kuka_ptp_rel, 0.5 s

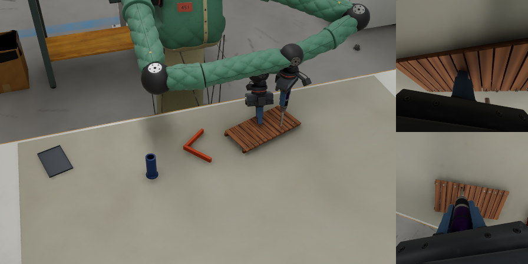R joints 81 8 -82 95 -99 97 46, 691 216 182, 1 0 -100, 64 -77 0, 29. L joints 82 50 -106 130 45 -72 82, 630 150 37, 42 -6 -90, 15 99 0, 0. Torso joints 627. Base. Camera 1988 -551 1357, -70 22 -68, 29 96 1

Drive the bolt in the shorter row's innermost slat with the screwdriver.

R: GRIP(19.4)
